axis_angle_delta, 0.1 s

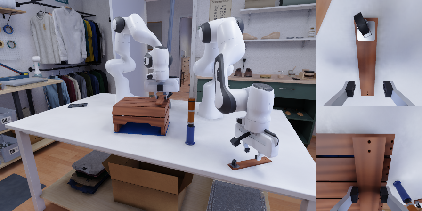R 374 118 191, 0 0 -100, -23 97 0, 37. L 584 610 46, 0 0 -100, -78 -63 0, 50. Camera 1372 523 468, -88 -38 -29, -39 92 -1

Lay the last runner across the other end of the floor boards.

right position: -0.1 0.2 -0.1; gripper: 2.7
left position: 0.0 0.0 -0.2
